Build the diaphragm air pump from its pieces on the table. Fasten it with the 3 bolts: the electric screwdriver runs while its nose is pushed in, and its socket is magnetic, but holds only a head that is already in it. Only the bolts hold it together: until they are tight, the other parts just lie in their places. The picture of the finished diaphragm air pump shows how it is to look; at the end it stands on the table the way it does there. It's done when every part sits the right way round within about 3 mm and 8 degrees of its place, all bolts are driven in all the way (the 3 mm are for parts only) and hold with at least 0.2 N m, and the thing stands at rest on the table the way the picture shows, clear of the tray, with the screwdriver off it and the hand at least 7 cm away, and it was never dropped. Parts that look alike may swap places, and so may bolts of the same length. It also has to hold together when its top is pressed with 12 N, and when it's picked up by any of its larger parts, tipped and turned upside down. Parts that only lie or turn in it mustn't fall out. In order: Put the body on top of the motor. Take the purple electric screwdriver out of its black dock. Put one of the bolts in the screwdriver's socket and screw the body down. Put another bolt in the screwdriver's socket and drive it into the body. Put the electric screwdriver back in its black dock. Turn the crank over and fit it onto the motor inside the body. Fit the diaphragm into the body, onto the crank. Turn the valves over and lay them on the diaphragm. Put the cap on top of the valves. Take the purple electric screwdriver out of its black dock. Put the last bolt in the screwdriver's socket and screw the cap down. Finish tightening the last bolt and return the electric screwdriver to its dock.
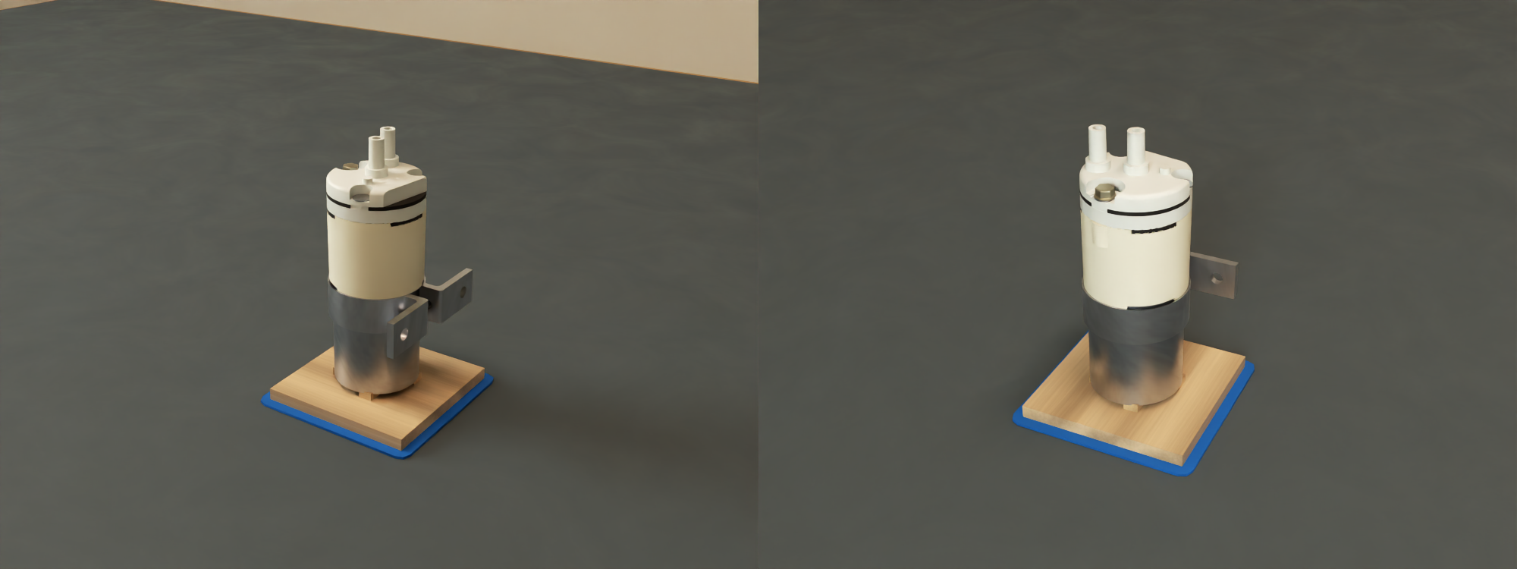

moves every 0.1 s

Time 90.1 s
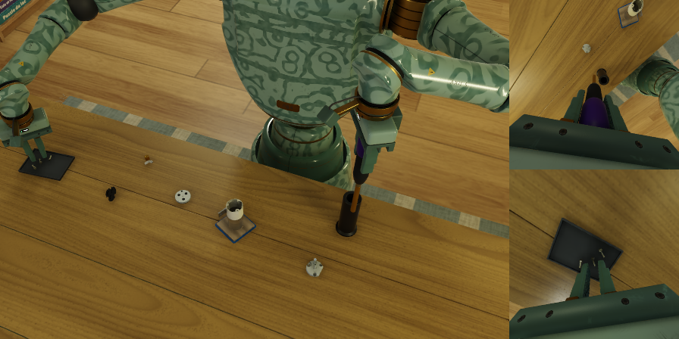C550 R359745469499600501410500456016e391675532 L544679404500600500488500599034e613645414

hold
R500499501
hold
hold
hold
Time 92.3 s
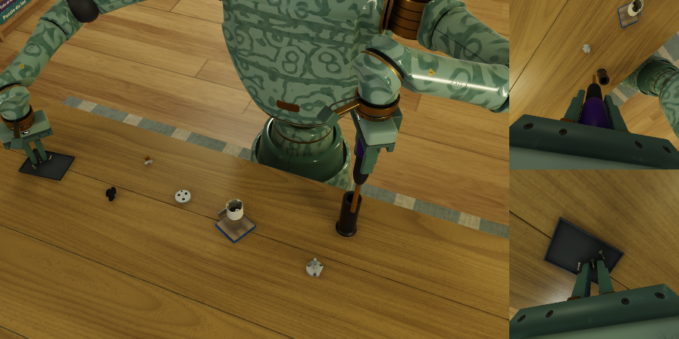C550 R359747469500600500411499454013e391676532 L544679404500600500488500599034e613645414

R500503501
R500499501
hold
R500500500
hold
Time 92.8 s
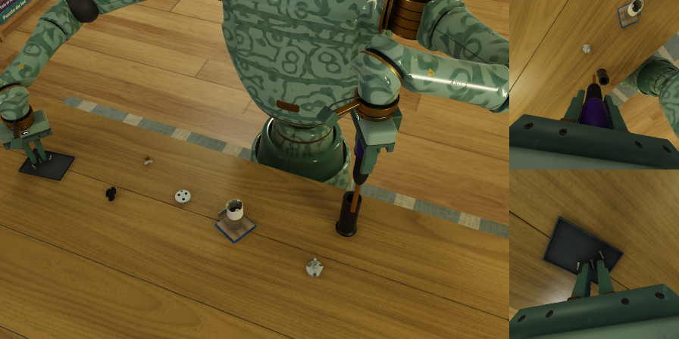C550 R358747469499600500411499454013e391676532 L544679405500600500488500599034e613645414

hold
hold
hold
R501499500500500500496
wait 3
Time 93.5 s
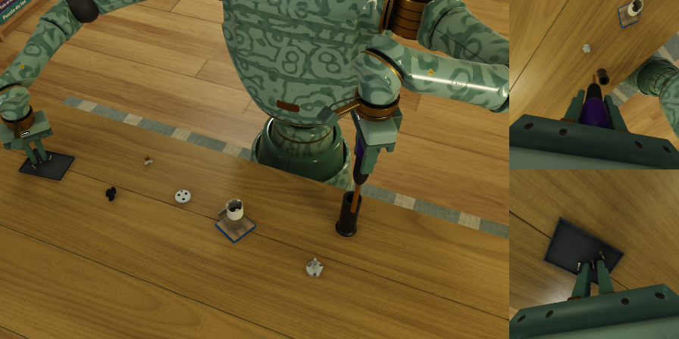C550 R359747469500600500411500454013e391676532 L544679404500600500488500599034e613645414

R500500501
R500500501500500500497
hold
R500500500500500500497
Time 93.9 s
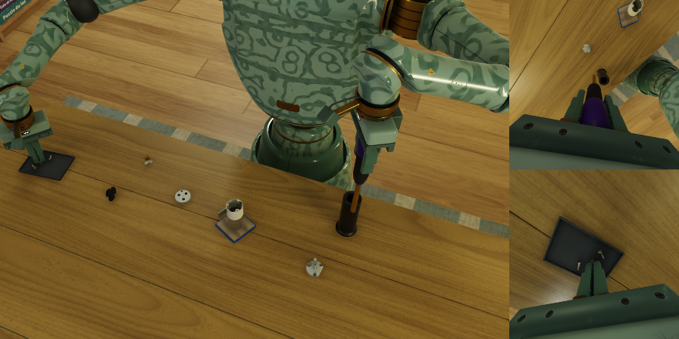C550 R359747469500600500411500454002e391676532 L544679404500600500488500599034e613645414

hold
hold
R500499500500500500505
hold
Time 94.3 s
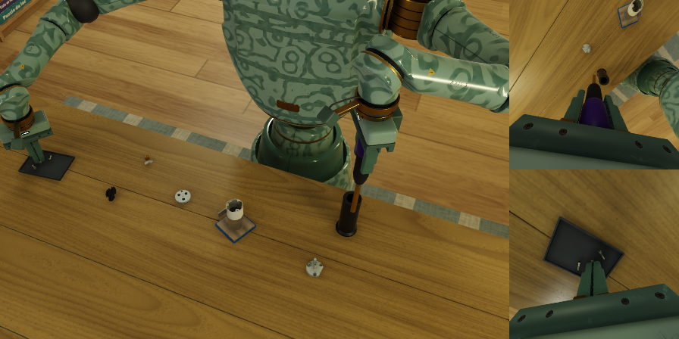C550 R359747469500600500411500454002e391676532 L544679404500600500488500599034e613645414

hold
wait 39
R501497501 L499498501
R502494500 L497498502
R506490498498500499500 L493499503500499500500
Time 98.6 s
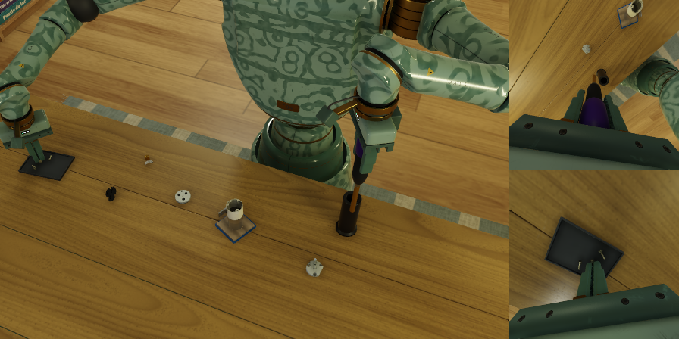C550 R359746468500600500411500454002e391676532 L543679405500600500488500599034e612645413

R511488497496499497500 L489499504500498500500
R518486494494498495500 L486499504500498500500
R526484490492498494500 L483499505500498500500
R536486486490497492500 L478499508500497501500
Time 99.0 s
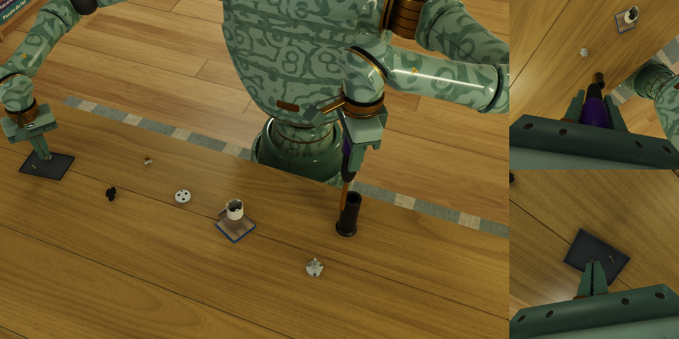C550 R367740466505600492412501452002e391673536 L537679406501600500485500599034e607644411

R543488482487496490500 L473499512499496501500
R548489481486496488500 L472499513499496500500
R550490482485496487500 L472499512500497500500
R551491483484496487500 L472498510500497501500e472498494
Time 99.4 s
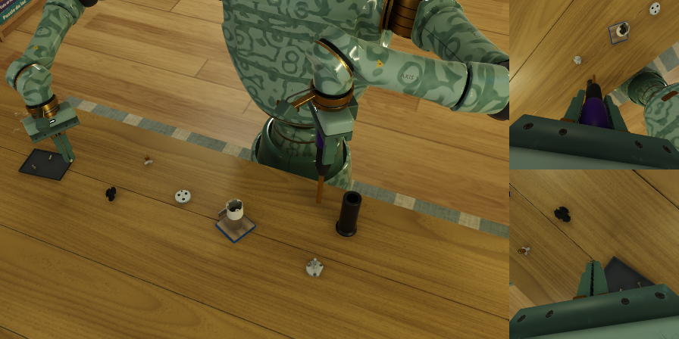C550 R386736458521594474415504447002e391671542 L525680411501600499480501598034e596641408

R551491483484496488500 L471497510500496501500
R548492484485496488500 L468497510500496501500
R546493485486496488500 L466497510500496501500
R547494485486496488500 L467499510500496501500
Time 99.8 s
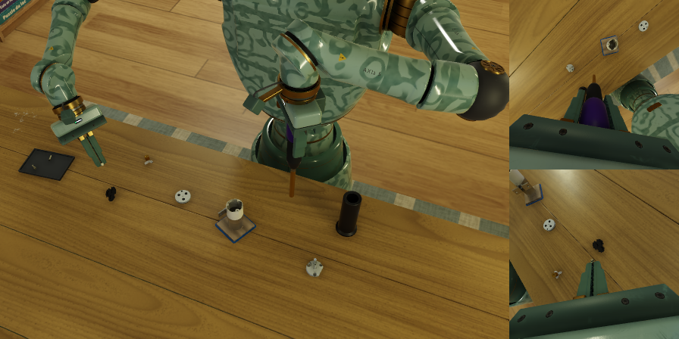C550 R407733451539581457420506441002e392672545 L512679415500600500474500597034e582639406

R551493483485497488500 L469500510500496500500
R552493481484497488500 L469499511500496500500e468499502
R551494480484496488500 L467497512499496501500
R550495482484496488500 L468498511499496501500
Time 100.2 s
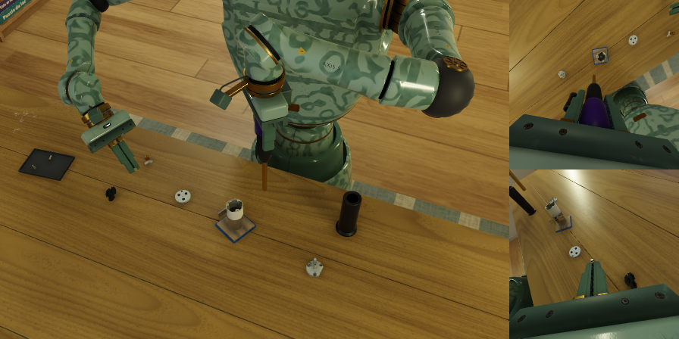C550 R428730443554563443424506435002e395681545 L498679419500600499468501595034e568638407

R551496485484496488500e518539497 L470500509500496501500
R551497485485496489500 L469500509500496501500
R550498485485496489500 L467499510500496501500
R546497485486496489500 L468499510500496501500
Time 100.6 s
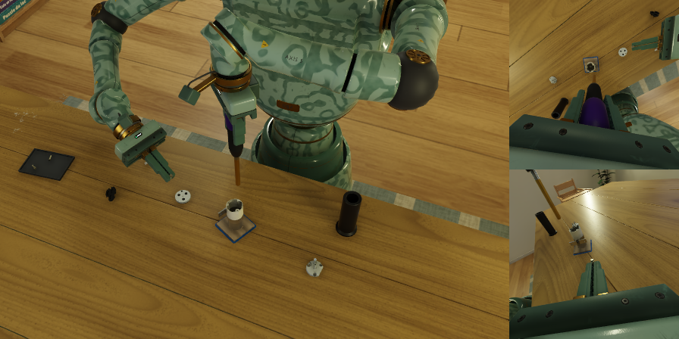C550 R450729436566539436429503429002e404697543 L484680423500600499462500593034e554636411

R542498486487497490500 L471500510500496501500
R536499488489498491500 L475501509499497501500
R529500491491498493500 L478502507499497501500
R520500494493498495500 L480503507500497501500e481506508
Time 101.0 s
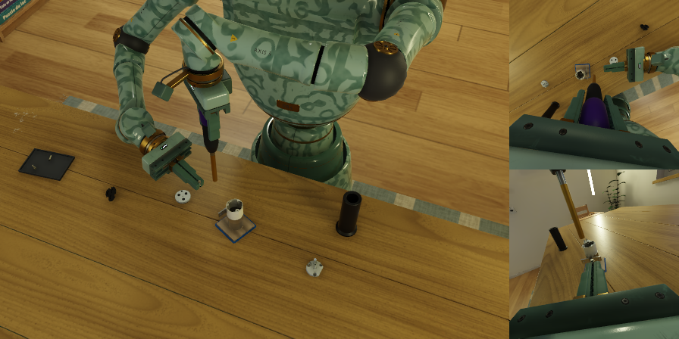C550 R465729431573519434433501426002e415711539 L472681427499600499457501590034e544636415

R512500497496499497500 L483504506
R506500499 L487503504500498500500
R503499500499500500500 L491502503
L495503503
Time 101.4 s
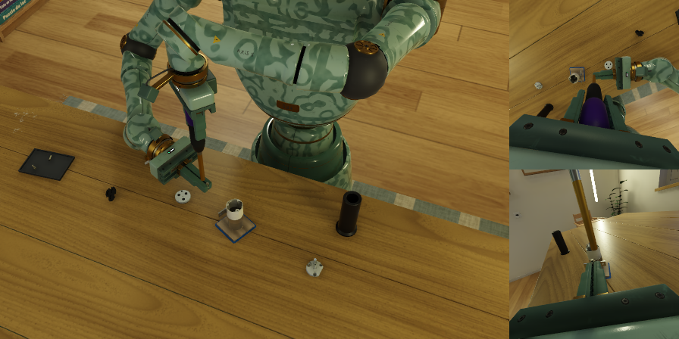C550 R469729430574514434433499426002e418714538 L466682429499600499455501589034e538638418

L499503501
L500502500
hold
hold
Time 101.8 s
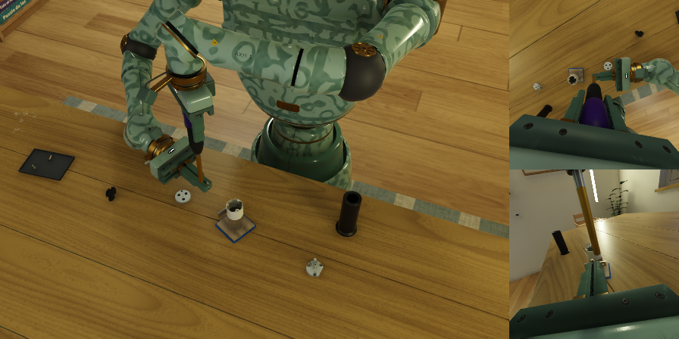C550 R469729430574514434433499426002e418714538 L466684429499600499455500589034e537639418

L501499500
hold
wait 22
L502500501
L504502502
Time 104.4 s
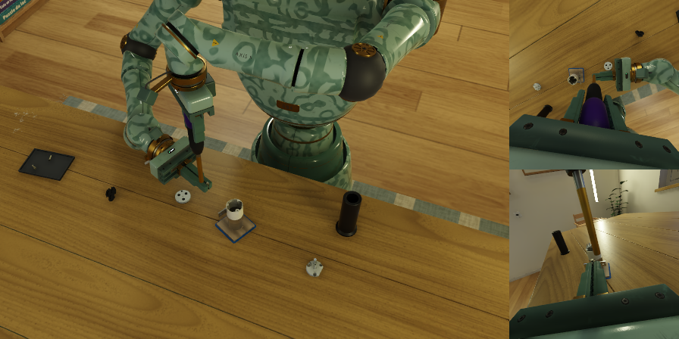C550 R469729430574514434433499426002e418714538 L466684429499600499455500589034e538639418

L508505503
L509505503
L506503502
L502501501
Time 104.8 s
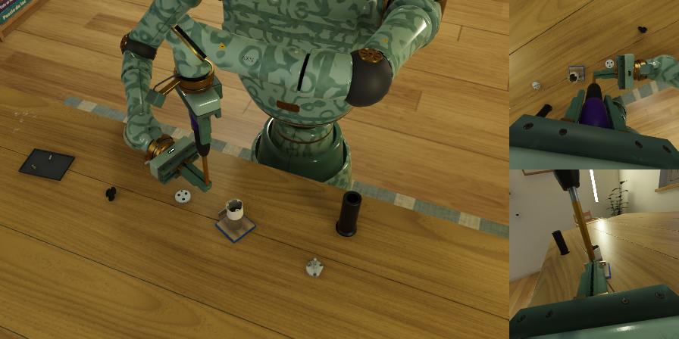C550 R469729430574514434433499426002e418714538 L469687430499600499455500589034e540640416

hold
hold
L501498500
hold
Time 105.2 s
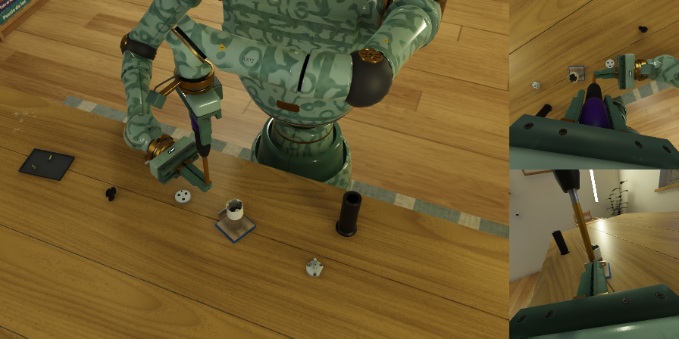C550 R469729430574514434433499426002e418714538 L469687430499600499455500589034e540641416

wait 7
L501499501
L502500501
L502500502
L500500503
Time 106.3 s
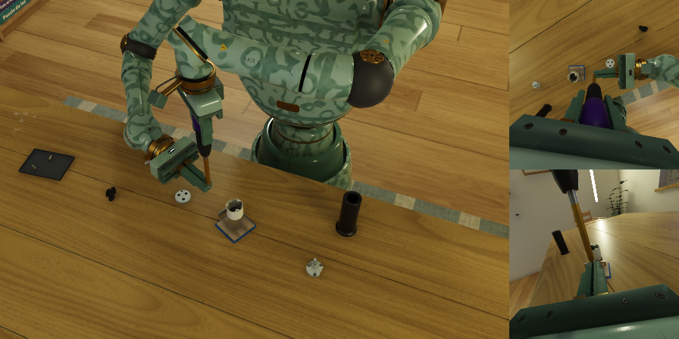C550 R469729430574514434433499426002e418714538 L469687430499600499455500589034e541641416

L498500502
L498499501
L499499499
L500499498
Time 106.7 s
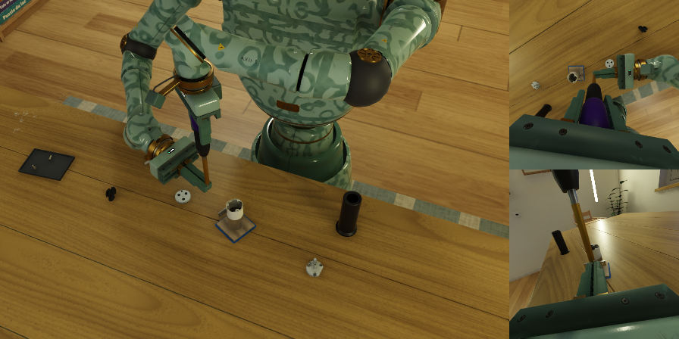C550 R469729430574514434433499426002e418714538 L469687430499600499455501589034e540641416

hold
L501499499
L502499500
L502500501
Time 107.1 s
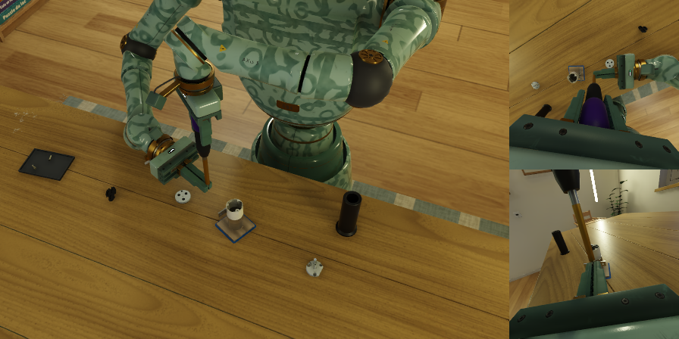C550 R469729430574514434433499426002e418714538 L469687430499600500455500589034e540641416

R500499501
L500499502
hold
L500499501
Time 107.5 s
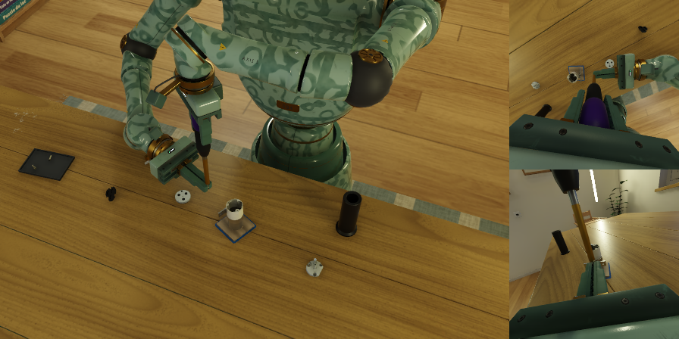C550 R469729430574514434433499425002e418714538 L469687430499600499455500589034e540641416

L500500500500501500500
L501500500500518500500
L501499500499539500500
L501499500499548500500
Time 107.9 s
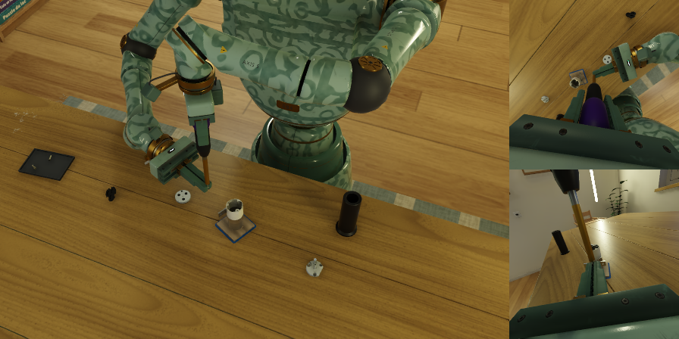C550 R469729430574514434433499426002e418714538 L469687430498600499491501600034e540644416

L500499500499544499500
L500499500500512500500
L500500501500473500500
L501499501500451500500
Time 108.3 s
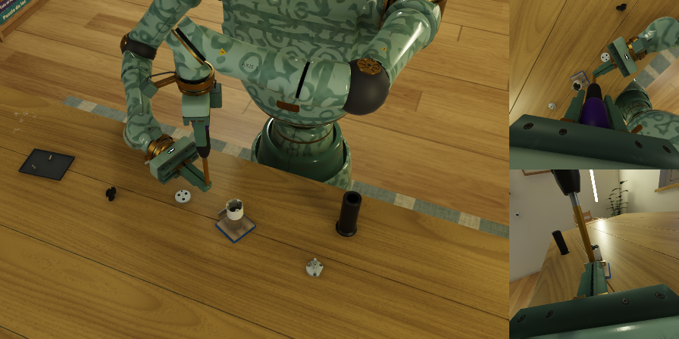C550 R469729430574514434433499426001e418714538 L469688430499600499489501599034e540645416

L501499501500446500500
L501499500500446500500
L500499500500447500500
L500499500500456500500
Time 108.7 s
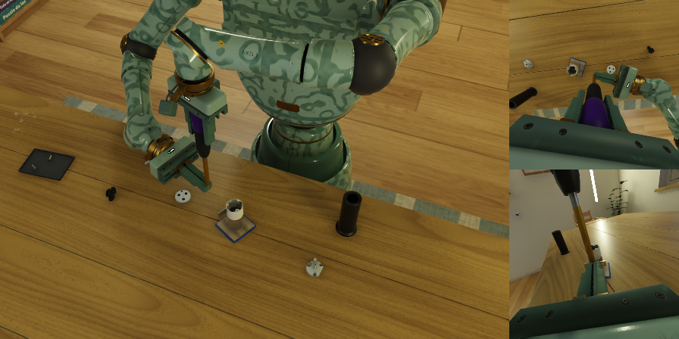C550 R469729430574514434433499426001e418714538 L469688430499600499422500562034e541634417

L500499501500469500500
L501499501500499500500
L501499501499531500500
L501499500500532500500
